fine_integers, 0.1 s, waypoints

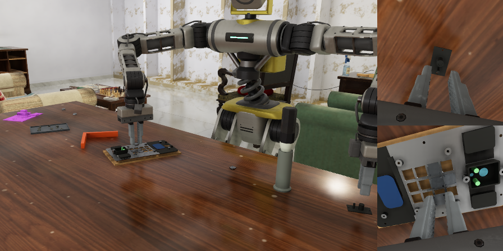R 463 -173 802, -1 -1 -100, 93 -37 -1, 16. L 373 533 822, 0 0 -100, 92 39 0, 25. Base. Camera 1239 701 1194, -74 -61 -28, -64 77 2
46264,-17319,80154,-25986,-17620,200,1584,37289,53319,82217,17382,26128,-52,2524,0,0,0

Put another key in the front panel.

46262,-17319,79554,-26025,-17486,226,1032,37284,53338,82210,17551,26009,-59,2524,-1,-1,0
